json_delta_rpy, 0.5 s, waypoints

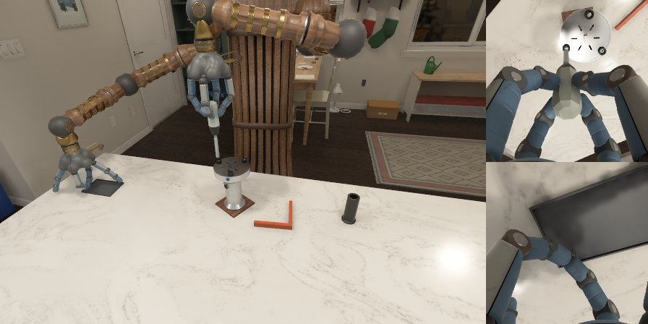R 634 -675 780, 0 0 -100, 93 37 0, 0, tips 0 -7 163, 131 0 169, 0 9 163, -131 0 168. L 628 -69 1138, 1 0 -100, 0 100 0, 27, tips 0 22 178, 22 -2 177, -3 -25 178, -24 2 178. Base. Camera 1384 189 1434, -83 -18 -53, -19 98 -5

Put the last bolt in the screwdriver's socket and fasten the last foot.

{"right": {"position": {"x": -4.9, "y": 74.8, "z": 112.2}, "rotation": {"roll": 9.1, "pitch": -2.2, "yaw": -7.7}, "thumb": {"thumb_x": 0.0, "thumb_y": 2.0, "thumb_z": -1.7}, "index": {"index_x": 0.5, "index_y": 0.1, "index_z": -0.3}, "middle": {"middle_x": 0.0, "middle_y": -2.0, "middle_z": -1.2}, "ring": {"ring_x": -0.4, "ring_y": 0.0, "ring_z": -0.3}}, "left": {"position": {"x": -4.3, "y": -65.5, "z": 100.7}, "rotation": {"roll": 0.2, "pitch": 0.0, "yaw": -0.1}, "grip": 0.06, "thumb": {"thumb_x": 2.0, "thumb_y": -23.1, "thumb_z": -14.1}, "index": {"index_x": -29.2, "index_y": 1.7, "index_z": -18.3}, "middle": {"middle_x": 2.1, "middle_y": 32.1, "middle_z": -20.2}, "ring": {"ring_x": 31.8, "ring_y": -1.3, "ring_z": -20.1}}, "base": {"forward": 0.1, "left": 0.1, "turn_left": 0.0}}
